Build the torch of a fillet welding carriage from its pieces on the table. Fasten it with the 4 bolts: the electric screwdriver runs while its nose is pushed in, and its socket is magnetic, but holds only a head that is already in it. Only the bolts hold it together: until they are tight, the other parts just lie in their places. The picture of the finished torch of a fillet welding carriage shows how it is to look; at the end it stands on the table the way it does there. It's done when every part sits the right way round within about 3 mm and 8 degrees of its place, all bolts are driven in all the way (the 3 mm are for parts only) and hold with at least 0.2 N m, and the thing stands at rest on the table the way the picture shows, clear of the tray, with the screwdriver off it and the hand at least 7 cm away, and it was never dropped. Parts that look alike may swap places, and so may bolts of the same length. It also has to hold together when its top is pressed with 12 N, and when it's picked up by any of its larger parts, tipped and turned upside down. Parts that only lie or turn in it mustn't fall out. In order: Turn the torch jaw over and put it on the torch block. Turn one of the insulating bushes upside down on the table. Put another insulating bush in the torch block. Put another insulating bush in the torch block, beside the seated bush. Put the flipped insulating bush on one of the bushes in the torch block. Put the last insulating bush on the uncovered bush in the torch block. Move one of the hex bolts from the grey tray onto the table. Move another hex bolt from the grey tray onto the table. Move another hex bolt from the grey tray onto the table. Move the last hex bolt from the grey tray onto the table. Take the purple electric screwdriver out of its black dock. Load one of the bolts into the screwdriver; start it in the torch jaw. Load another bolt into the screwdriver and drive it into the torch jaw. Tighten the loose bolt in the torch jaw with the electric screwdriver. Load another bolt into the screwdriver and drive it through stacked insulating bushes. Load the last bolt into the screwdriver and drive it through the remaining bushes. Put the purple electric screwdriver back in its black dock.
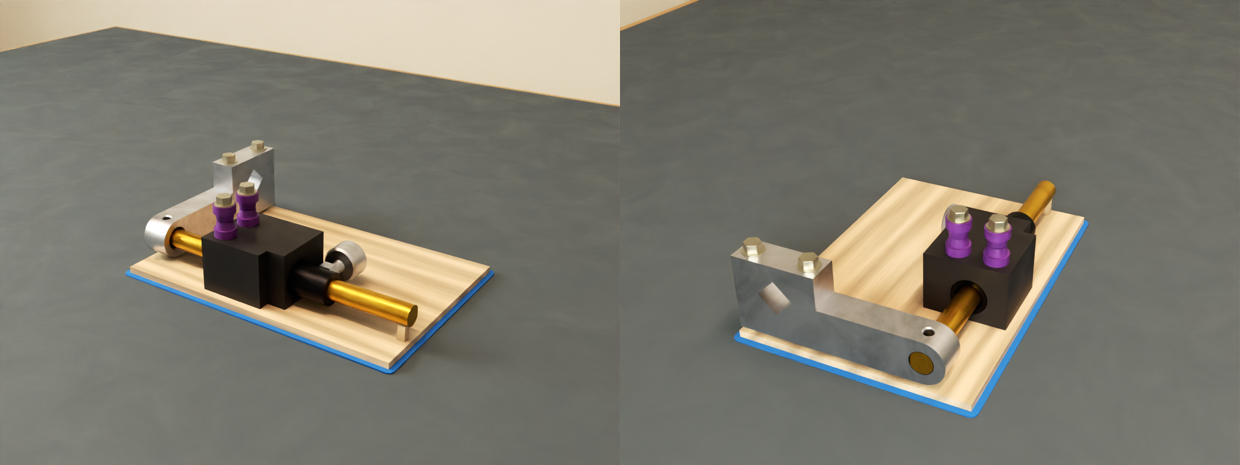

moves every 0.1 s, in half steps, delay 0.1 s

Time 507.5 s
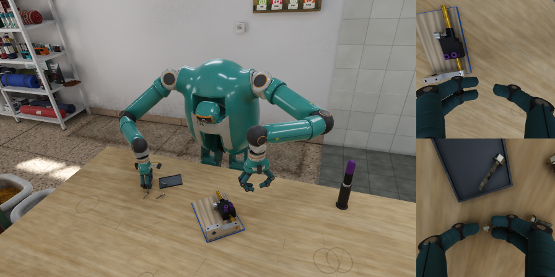C532 R407729515500600500496500400018t500481629i512516630m488516630e376668583 L531685449500600500599500513022t500520629i512481631m488481631e596638483

hold
hold
hold
hold
hold
Rt500500501
hold
hold
hold
Rt500499501
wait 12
Rt500499500
hold
hold
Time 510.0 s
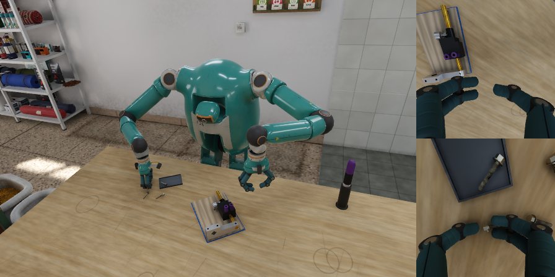C532 R407729515500600500496500400018t500481630i512516630m488516630e376668583 L531685449500600500599500513022t500520629i512481631m488481631e596638483

hold
hold
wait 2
R500496500
R500486500
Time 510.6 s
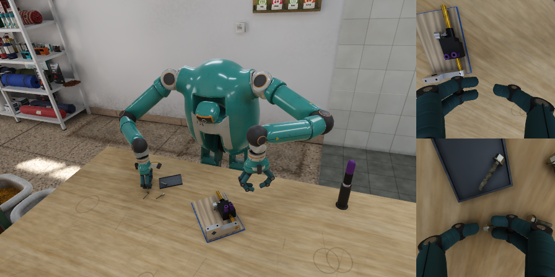C532 R407729515500600500496500400018t500481629i512516630m488516630e376668583 L531685449500600500599500513022t500520629i512481631m488481631e596638483

R502480499500504500500t500501500
R504480500500512500500
R512484502500524500500t500502499i500499500m500499500
R519488503500536500500t500505498i500497499m500497499
